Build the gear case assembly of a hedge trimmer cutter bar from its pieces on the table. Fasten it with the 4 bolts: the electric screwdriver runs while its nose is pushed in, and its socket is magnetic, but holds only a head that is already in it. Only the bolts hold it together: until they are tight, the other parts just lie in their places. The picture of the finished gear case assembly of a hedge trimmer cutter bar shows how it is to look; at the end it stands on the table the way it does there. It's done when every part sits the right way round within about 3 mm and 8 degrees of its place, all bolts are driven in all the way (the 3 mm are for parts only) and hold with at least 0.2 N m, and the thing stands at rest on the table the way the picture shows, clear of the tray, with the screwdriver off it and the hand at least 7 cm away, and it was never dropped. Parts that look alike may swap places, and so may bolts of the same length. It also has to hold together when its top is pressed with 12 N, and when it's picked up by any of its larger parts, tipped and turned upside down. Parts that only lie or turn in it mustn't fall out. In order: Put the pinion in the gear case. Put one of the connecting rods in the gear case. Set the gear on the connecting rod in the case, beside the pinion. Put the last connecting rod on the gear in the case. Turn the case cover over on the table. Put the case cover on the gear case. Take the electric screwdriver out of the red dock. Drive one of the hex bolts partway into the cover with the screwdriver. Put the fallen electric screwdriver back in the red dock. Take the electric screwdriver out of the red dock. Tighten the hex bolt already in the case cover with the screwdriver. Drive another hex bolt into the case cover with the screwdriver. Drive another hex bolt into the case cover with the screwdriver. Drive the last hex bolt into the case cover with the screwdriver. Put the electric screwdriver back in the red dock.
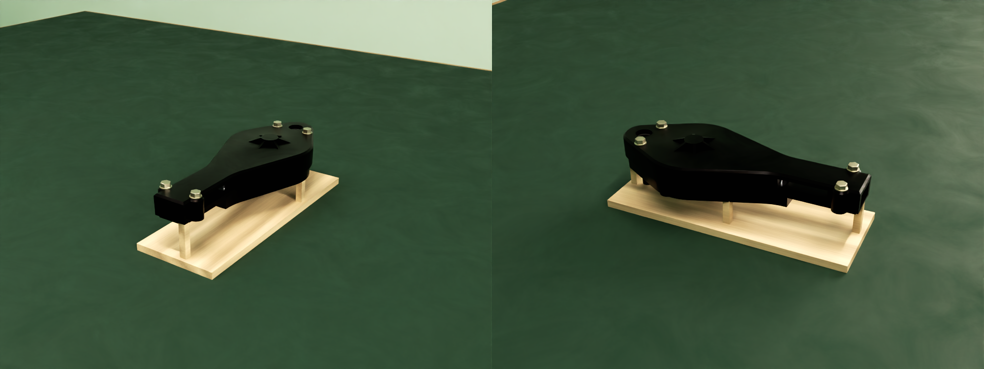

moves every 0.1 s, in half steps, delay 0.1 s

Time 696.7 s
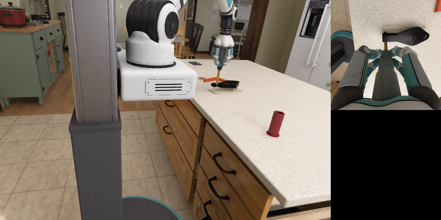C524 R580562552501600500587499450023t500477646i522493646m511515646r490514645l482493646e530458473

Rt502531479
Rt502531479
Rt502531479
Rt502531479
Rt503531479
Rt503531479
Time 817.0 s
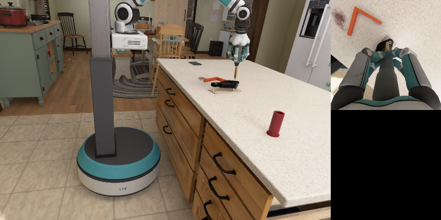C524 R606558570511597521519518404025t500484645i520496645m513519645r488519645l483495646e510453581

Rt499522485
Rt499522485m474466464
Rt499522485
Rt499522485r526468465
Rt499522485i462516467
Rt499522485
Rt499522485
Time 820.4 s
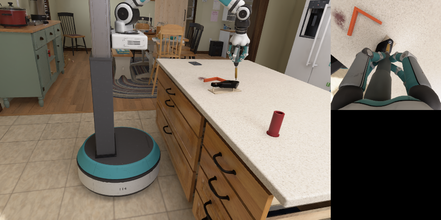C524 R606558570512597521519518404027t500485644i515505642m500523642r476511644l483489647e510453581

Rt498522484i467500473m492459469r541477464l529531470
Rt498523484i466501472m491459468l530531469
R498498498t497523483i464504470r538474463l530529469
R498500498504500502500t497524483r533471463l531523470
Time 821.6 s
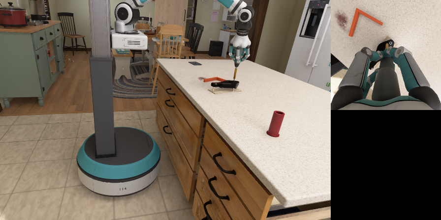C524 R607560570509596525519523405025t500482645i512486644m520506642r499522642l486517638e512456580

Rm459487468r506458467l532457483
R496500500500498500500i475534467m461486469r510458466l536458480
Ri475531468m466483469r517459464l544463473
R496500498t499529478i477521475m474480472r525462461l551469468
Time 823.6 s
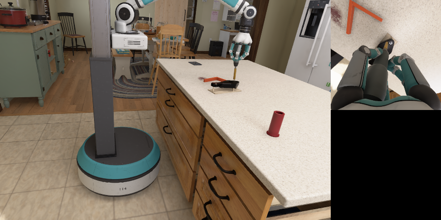C524 R611560578497600500518501402024t500474648i505509635m495514638r485511644l477502645e518461590

R498498500t498541470r528484478
R498504500t498541470r528485478l547478467
R496508500t498541470
R496510500t498541470
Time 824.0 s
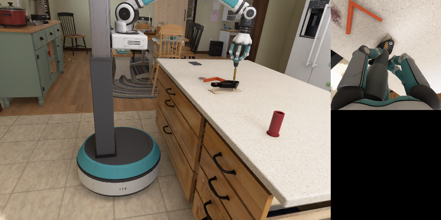C524 R611561578497600500518501402023t500473648i506509635m496514638r486511644l478502645e518461590

R496514500t498541470r528486479
Rt498541469m495474479
Rt498541469r529487479
R496508498t498541469
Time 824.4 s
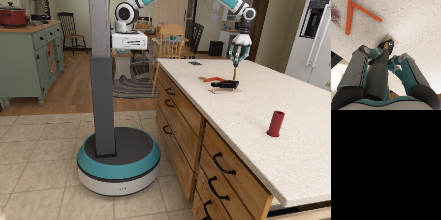C524 R611561578497600500518501402023t500473648i506509636m497514639r487511643l479503645e518461590

R496510498t498542469r528487480l545477469
R496510498500500502500t498542469i476497482r527488481
Rt498542469l543476470
Rt498542468
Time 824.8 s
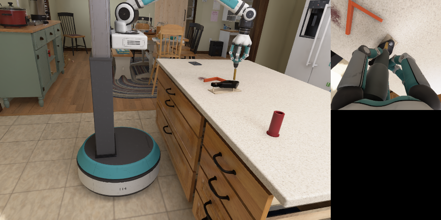C524 R611562578497600500518501402022t500473648i507509636m498514639r489511643l480504644e519462590

Rt498542468r526489482
Rt498542468m492473478l542475471
Rt498542468
Rt498542468r526490483
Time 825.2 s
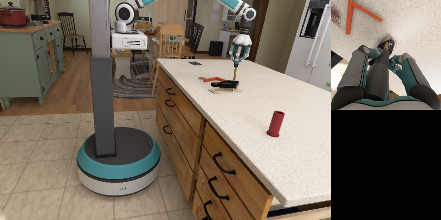C524 R611562578497600500518501402022t500473648i508509636m498514640r489512643l480504644e519462590

Rt498542468
Rt498542468l542475472
R496510500t498540471i479495486m494476482r524494487l538474476
R496516500t498538474i481494488m496478485r523496489l535475479
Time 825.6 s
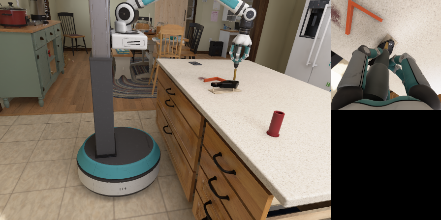C524 R611562578497600500518501402022t500473648i508509637m498514640r489512643l480504644e519462590

R496518500t499535477i483494490m497480487r516481482l533478482
R494520498t499534479i484493492m498481489r515482484l532478484
R494520498t499533480i485493493m498482490r514483485l530479486
R494522500t500530484i486494494m499484491r514485486l529498483
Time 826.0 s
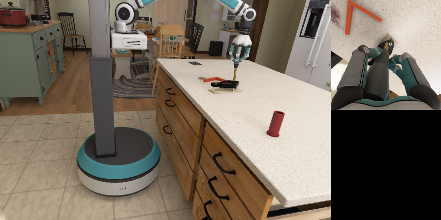C524 R611562578497600500518501402022t500472648i508508637m499513639r489511643l480503644e519463590

R494524500i487494494l528498483
Rt500530485r513486487l528498484
Rm499485492l527497485
Rt500529485i487493495
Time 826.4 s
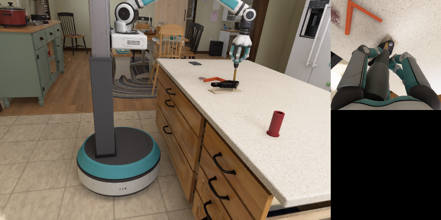C524 R611563578497600500518501402021t500472649i509508637m500513639r490511643l481504643e519463590

R494524498r512486488l526496486
hold
R494524498m499486492
hold
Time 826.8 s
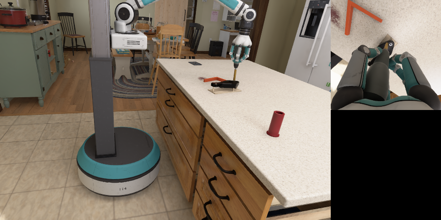C524 R611563578497600501518501402021t500472649i510508637m500513640r490511643l482504643e519463590

hold
R494524498l525496486
hold
hold
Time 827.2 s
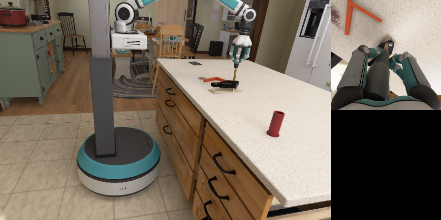C524 R611563578497600501518501402021t500472649i510508637m501513639r491511642l482504643e519463590

R492524498
hold
R494524498
hold
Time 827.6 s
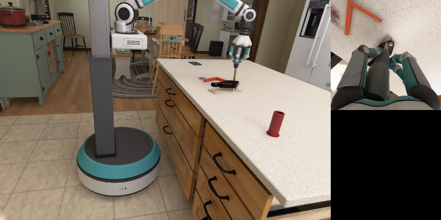C524 R611563578497600501518501402021t500472649i510508637m501513639r491511642l482504643e519463590

hold
R494524498
hold
R492524498
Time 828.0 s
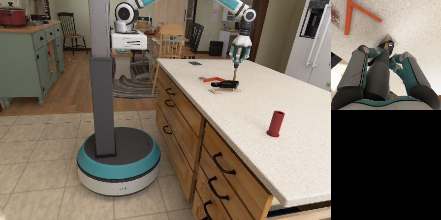C524 R611563578497600501518501402021t500472649i510508637m501513639r491511642l482504643e519463590

hold
R494522500i483495492r508486489l521494489
R494522500i480495490
hold
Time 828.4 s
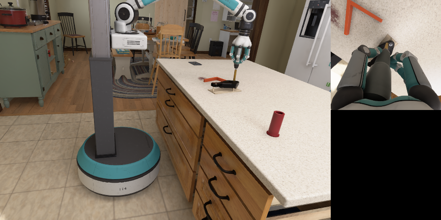C524 R611564578497600501519501402020t500471649i514507640m505512640r495512641l486506641e519463590

R494524498
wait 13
R494526500t500523490i487500493m495490494r505489493l514499492
Rt500508497i495499498m498496498r502496498l505499498
Rt500499500i500500501m501500500r500501500l500499500
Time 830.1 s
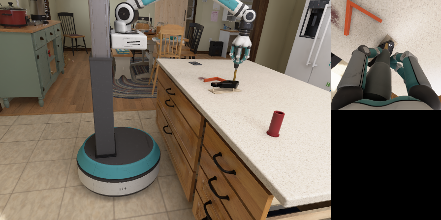C524 R611564578497600501518501402021t500471649i514507640m505512640r494512642l486506641e519463590

Ri501499500m501500500l500499500
Rt500499500m501500500r500500499l501500499
Ri500499499r500500499l501500499
Rt500497499i501499499m501502499r499501499l499499499
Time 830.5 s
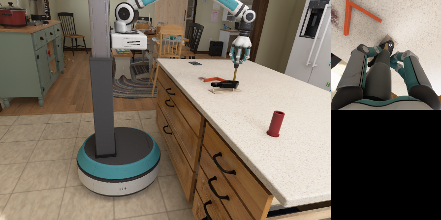C524 R611564578497600501518501402025t500469649i517506641m506514641r493514642l483506642e520463590

Rt500495498i507495502m506507502r494506501l492494501
Rt500493498i512490504m511512504r490511503l487490503
Rt500497499i513487505m512512505r489512504l485489504
Rt500500499i510489503m509509504r492509503l490489503
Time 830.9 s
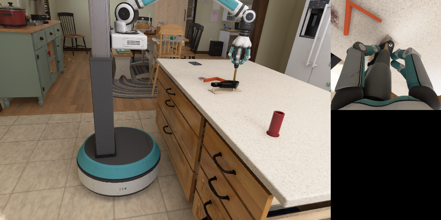C524 R611564578497600501518501402045t500463647i527497644m515523644r485523644l473497644e519463590

Ri506493502r495505502
R492520498i503496501l498495501
R494512496500500500500t500501500m502501501
R496502494500500498500
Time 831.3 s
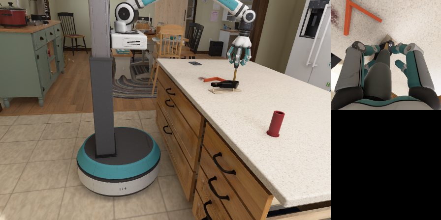C524 R611564578498600501518501402053t500464647i532490646m520527646r481527646l468490646e519463590

R498494494498500496500r499501500
R498490494i501499500
R496494496
hold
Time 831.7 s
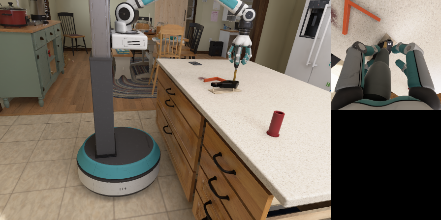C524 R611563577499600500518500402054t500465647i533489646m521528647r480528646l467489646e518461589

R496498500
hold
hold
hold
hold
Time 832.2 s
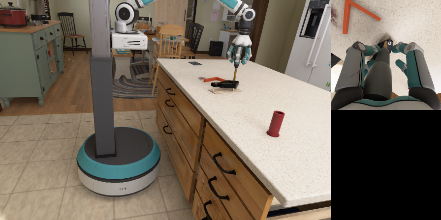C524 R611562577499600500518500402053t500465647i533489646m521528647r480528646l467489646e518461589

Rt500502500i499500500m499499500r500499500l501500500
Rt500505500i496501500m497496500r502496500l504501500
Rt500505500
Rt500506500i496501500m497496500r503497500l504501500
Rt500506500i496502500m497496500r503497500l504501500
Rt500505500i496502500m497496500r503497500l504501500
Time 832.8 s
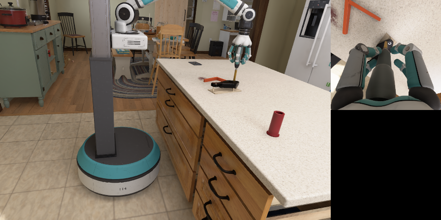C524 R611562577499600500518500402042t500472647i529490646m517523647r482524646l472491646e518461589

Rt500506500i496502500m497496500r503496500l504502500
Rt500505500i496501500m496496500r503496500l504502500
Rt500505500i496501500m496496500r503496500l504502500
Ri496501500m497496500r503496500l504501500
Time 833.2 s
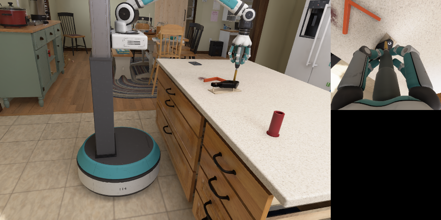C524 R611563577499600500518500402031t500477647i525492646m514519647r486520647l476493646e518461589

Rt500500499i496501500m500499499r503496500l504501500
Ri495501500m500499499r503496500l505501500
Rt500500499i495501500r500499500
Rt500506498i494502497m495493497r504494497l506502497
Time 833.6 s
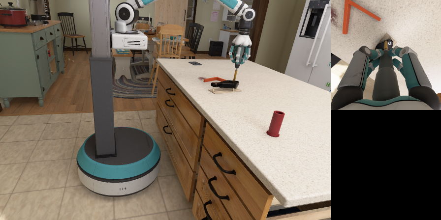C524 R611562577499600500518500402030t500477647i522493648m514519647r487518647l480493647e518461589

Rt500519490i477508485m485479485r514480485l522507485
Rt500529482i464512471m477468471r523469471l535512471
Rt500531478i460514465m475465465r525466464l539513465
Ri461513466r524467465l538512466
Rm475466466r524467466l538512468
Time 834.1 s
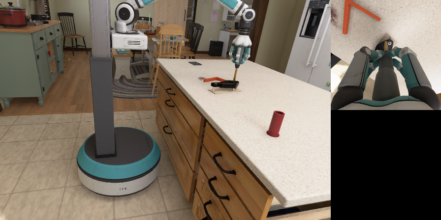C524 R611563577499600500518500402025t500480646i520493646m512517646r489516646l481494645e518461589

R498494500500496498500l538512467
R498490500500494498500
R498484498500494500500
R498476498500494500500i462514466
